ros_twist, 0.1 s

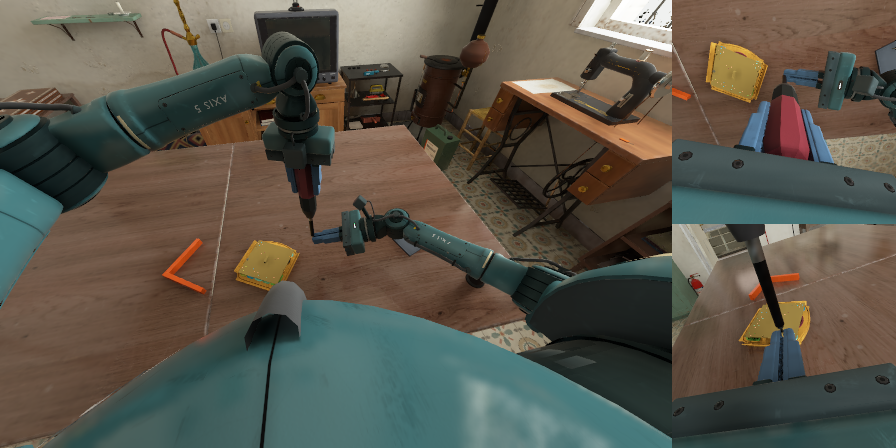R 456 -35 93, 17 95 -27, 98 -18 0, 2. L 456 -23 275, 0 0 -100, -34 -94 0, 33. Base. Camera 104 -15 579, 62 -12 -77, -20 -98 0

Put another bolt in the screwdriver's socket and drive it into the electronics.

right_twist: {linear: {x: 0.000, y: 0.000, z: 0.000}, angular: {x: 0.00, y: 0.00, z: 0.00}}
right_gripper: {position: 0.000}
left_twist: {linear: {x: -0.003, y: 0.002, z: -0.010}, angular: {x: 0.00, y: 0.00, z: 0.00}}
left_gripper: {position: 0.000}
cmd_vel: {linear: {x: 0.000, y: 0.000}, angular: {z: 0.00}}
